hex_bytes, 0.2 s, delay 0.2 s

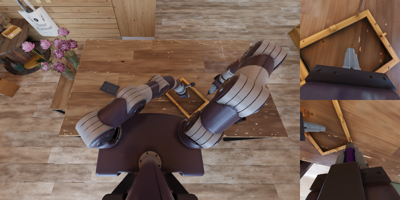R 448 741 385, -1 100 0, 86 1 50, 31. L 302 877 391, 57 82 0, 0 0 -100, 0. Base. Head 0 68. Camera 920, 0 93 37, 100 0 0

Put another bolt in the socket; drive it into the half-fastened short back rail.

7FD80C77A800800800FF082E8007AE8078007F3FFC800800800800800
